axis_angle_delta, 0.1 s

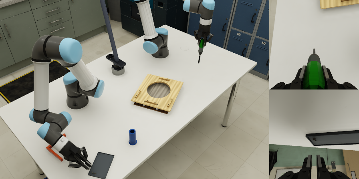R 554 -688 66, 77 28 -58, -35 94 0, 10. L 459 396 277, -1 0 -100, -97 -25 1, 30. Camera 1286 -1002 1202, -56 51 -65, 69 72 -3

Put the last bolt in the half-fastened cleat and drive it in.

right position: 0.6 0.2 -1.4; rotation: 0.02 0.02 -1.00 1.3; gripper: 0.8
left position: 0.0 0.0 0.1; rotation: -0.98 -0.10 -0.15 0.1; gripper: 1.8
